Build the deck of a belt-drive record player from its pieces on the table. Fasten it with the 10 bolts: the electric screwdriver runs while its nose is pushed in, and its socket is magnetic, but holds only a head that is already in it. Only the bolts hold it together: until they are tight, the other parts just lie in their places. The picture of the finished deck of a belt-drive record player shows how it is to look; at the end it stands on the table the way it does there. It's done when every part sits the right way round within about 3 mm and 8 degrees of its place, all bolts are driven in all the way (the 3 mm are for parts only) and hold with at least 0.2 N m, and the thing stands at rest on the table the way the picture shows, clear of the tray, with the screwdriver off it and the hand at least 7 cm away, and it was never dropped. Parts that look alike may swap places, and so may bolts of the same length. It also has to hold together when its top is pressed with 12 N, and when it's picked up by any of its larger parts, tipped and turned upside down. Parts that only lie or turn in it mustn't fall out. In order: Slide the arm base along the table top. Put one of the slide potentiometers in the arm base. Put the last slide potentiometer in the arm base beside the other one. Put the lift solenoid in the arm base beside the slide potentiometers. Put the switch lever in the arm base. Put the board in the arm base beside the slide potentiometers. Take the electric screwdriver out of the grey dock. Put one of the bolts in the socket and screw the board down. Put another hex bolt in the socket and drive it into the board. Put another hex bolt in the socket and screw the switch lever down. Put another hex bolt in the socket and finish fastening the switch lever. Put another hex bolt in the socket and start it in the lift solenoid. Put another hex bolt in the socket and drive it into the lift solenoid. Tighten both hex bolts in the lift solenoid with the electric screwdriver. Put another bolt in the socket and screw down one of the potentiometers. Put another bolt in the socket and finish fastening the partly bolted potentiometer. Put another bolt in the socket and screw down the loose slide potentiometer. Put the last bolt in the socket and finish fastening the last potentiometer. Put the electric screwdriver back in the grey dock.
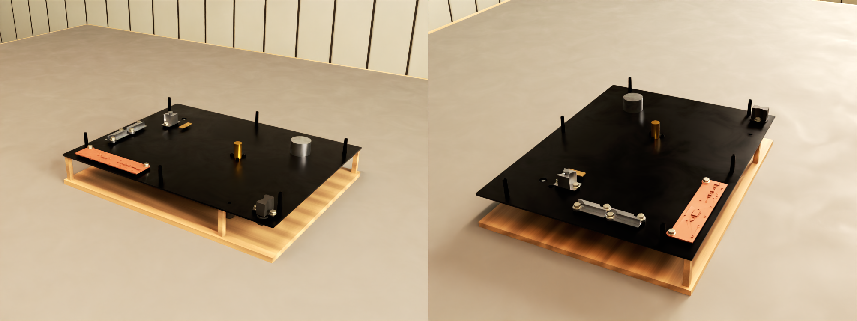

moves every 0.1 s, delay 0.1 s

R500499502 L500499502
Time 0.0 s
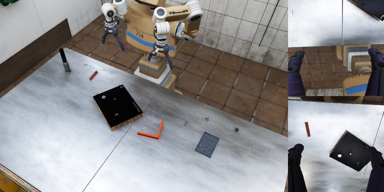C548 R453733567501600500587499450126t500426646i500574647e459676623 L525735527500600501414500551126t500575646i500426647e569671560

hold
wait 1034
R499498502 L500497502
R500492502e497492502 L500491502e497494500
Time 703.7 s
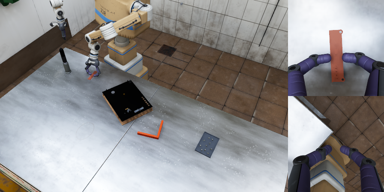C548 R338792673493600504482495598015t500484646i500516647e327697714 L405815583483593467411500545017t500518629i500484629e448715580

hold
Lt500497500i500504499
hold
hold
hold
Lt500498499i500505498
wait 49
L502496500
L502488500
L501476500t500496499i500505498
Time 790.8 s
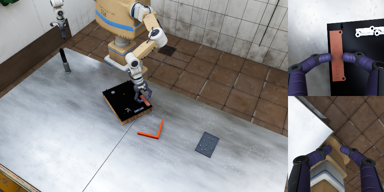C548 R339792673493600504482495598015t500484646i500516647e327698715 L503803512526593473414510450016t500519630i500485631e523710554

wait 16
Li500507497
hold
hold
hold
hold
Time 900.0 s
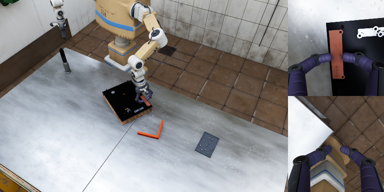C548 R339792673493600504482495598015t500484646i500516647e327698715 L503804512519597486413510451016t500518630i500485631e523710554

hold
L499498502
hold
L499498501
L500498500
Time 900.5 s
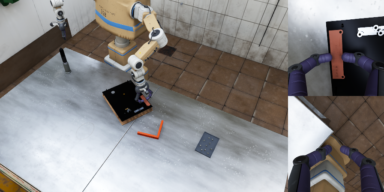C548 R339792673493600504482495598015t500484646i500516647e327698715 L503804512519597486413510451016t500518630i500485631e523710554

hold
L501499501
L501498502
L501498503
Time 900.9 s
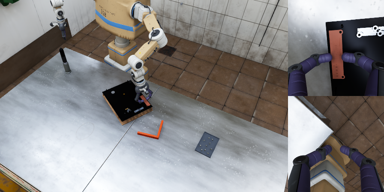C548 R339792673493600504482495598015t500484646i500516647e327698715 L503804512519597486413510451016t500518630i500485631e523710554

L500498503
L499499502
hold
hold
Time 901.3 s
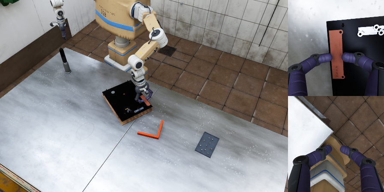C548 R339792673493600504482495598015t500484646i500516647e327698715 L503804512519597486413510451016t500518630i500485631e523711554

hold
L501498501
hold
hold
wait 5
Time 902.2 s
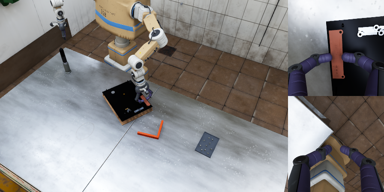C548 R339792673493600504482495598015t500484646i500516647e327698715 L503804512519597486413510451016t500518630i500485631e523710554

hold
hold
hold
hold
hold
hold
hold
hold
hold
hold
hold
hold
hold
hold
hold
hold
hold
hold
hold
hold
hold
hold
hold
hold
hold
hold
hold
hold
hold
hold
hold
hold
hold
hold
hold
hold
hold
hold
hold
hold
hold
hold
hold
hold
hold
hold
hold
hold
hold
hold
hold
hold
hold
hold
hold
hold
hold
hold
hold
hold
hold
hold
hold
hold
hold
hold
hold
hold
hold
hold
hold
hold
Li500507496
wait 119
L500498501499500499500
L500498500498500499500
hold
hold
L500499501
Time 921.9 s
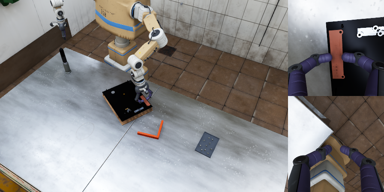C548 R339792673493600504482495598015t500484646i500516647e327698715 L503804512520597485413510451016t500518630i500485631e523710554

hold
L500499501
hold
L500500502
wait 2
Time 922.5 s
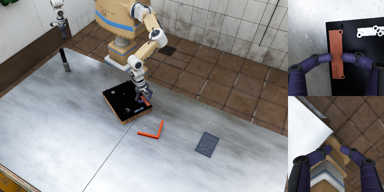C548 R339792673493600504482495598015t500484646i500516647e327698715 L503804512520597485413510451016t500518630i500485631e523711554

L500499501i500508496
L500499500
hold
hold
L501499501
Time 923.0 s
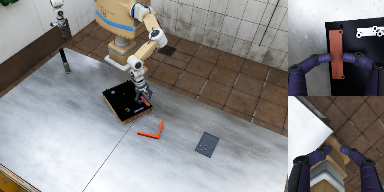C548 R338792673493600504482495598015t500484646i500516647e327698715 L503804511520597485413510451016t500518629i500485631e523711554

L501500502
hold
hold
hold
hold
hold
L501501502
hold
hold
hold
hold
hold
hold
hold
hold
hold
hold
hold
hold
hold
hold
hold
Lt500496499
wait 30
Li500509495
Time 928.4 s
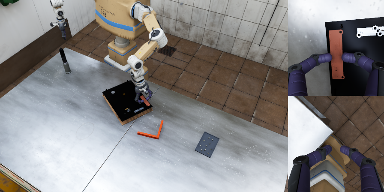C548 R338792673493600504482495598015t500484646i500516647e327698715 L503804511520597485413510451016t500518629i500485631e523711554

hold
hold
Li500508496
hold
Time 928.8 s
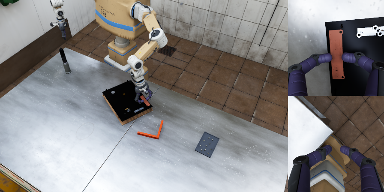C548 R338792673493600504482495598015t500484646i500516647e327698715 L503804511520597485413510451016t500518630i500485631e523711554

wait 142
L501499501
L501497501
L501497502t500495498
L501497502500499500500
hold
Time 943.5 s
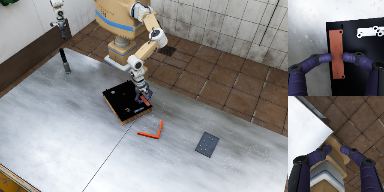C548 R339792673493600504482495598015t500484646i500516647e327698715 L503804512520597485413510451016t500519630i500486631e523711554

hold
L500499501
Li500507497
L501499502
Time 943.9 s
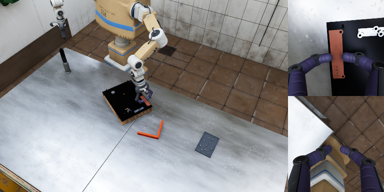C548 R339792673493600504482495598015t500484646i500516647e327698715 L503804512520597485414510450016t500519630i500486631e523711554

hold
L500498502
L499498501
hold
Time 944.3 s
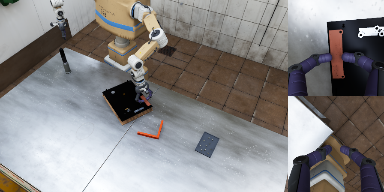C548 R339792673493600504482495598015t500484646i500516647e327698715 L503804512520597485414510450016t500518630i500485631e523711554

L499499500
L500499500
L501499501
L502499501i500508496
L502500502
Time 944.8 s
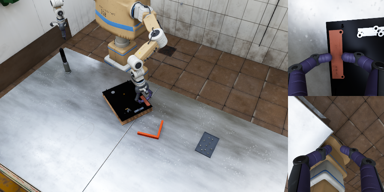C548 R338792673493600504482495598015t500484646i500516647e327698715 L503804512520597485414510450016t500518630i500485631e523711554

hold
L501500502
L500500501
hold
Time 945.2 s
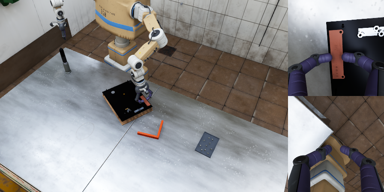C548 R338792673493600504482495598015t500484646i500516647e327698715 L503804512520597485414510450016t500518630i500485631e523711554

hold
L501499500t500495497
hold
hold
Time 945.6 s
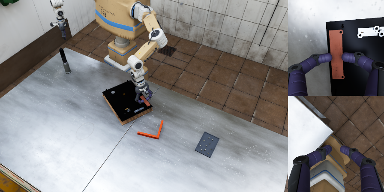C548 R338792673493600504482495598015t500484646i500516647e327698715 L503804512520597485414510450016t500518630i500485631e523711554

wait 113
Li500507497
hold
hold
L501499501
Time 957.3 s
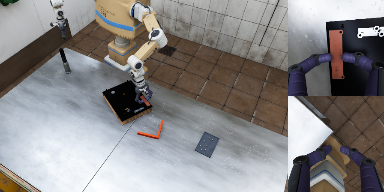C548 R338792673493600504482495598015t500484646i500516647e327698715 L503805512520597485414510450016t500518630i500485631e523711554

hold
hold
hold
hold
hold
hold
hold
hold
hold
hold
hold
hold
hold
hold
hold
hold
hold
hold
hold
hold
Li500507496
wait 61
Lt500497499i500504498
Lt500499500i500501500
L501498501t500502500i500498500
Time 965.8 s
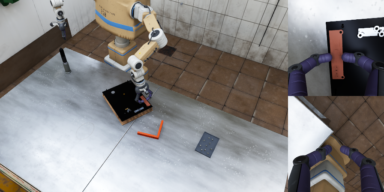C548 R338792673493600504482495598015t500484646i500516647e327698715 L503805512520597485414510450016t500518630i500485631e523711554

Lt500504500i500496500
Lt500506501i500492500
Lt500503500i500494500
hold
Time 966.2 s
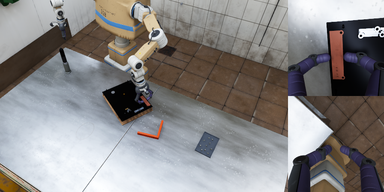C548 R339792673493600504482495598015t500484646i500516647e327698715 L503804511520597485414510450027t500523630i500479631e523711554

hold
Lt500499500
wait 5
L500496502
L500491502
L501485502t500502500i500498500
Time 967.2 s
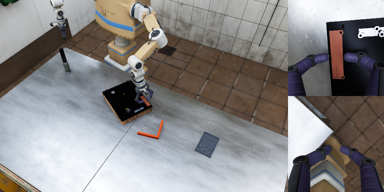C548 R339792673493600504482495598015t500484646i500516647e327698715 L503804512520597485414510450027t500522630i500478631e524710554

L501480501
L501479501t500503500i500497500
L500481502
L500486502
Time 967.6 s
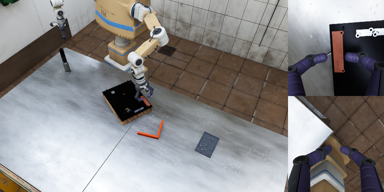C548 R339792673493600504482495598015t500484646i500516647e327698715 L503796512520597485414510450032t500525630i500476631e526707555

L501493501
L501497501
L500498501i500500499
hold
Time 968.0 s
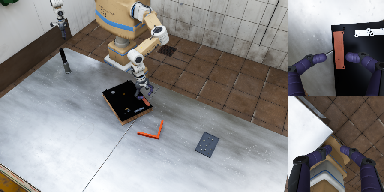C548 R339792673493600504482495598015t500484646i500516647e327698715 L503794512520597485414510450034t500526630i500475630e526707555

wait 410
L500495501
L500490501
L500490502
hold
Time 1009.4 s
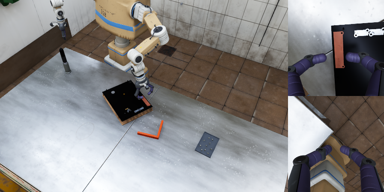C548 R339792673493600504482495598015t500484646i500516647e327698715 L503792512520597485414510450034t500526630i500475630e526706555

L500497501
hold
hold
hold
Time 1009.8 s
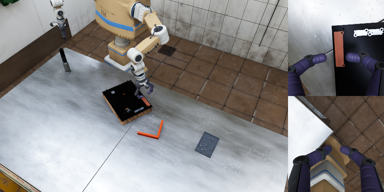C548 R339792673493600504482495598015t500484646i500516647e327698715 L503791512520597485414510450034t500526630i500475630e526705555

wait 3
B500507508
B498521524
B496536540
B496544549
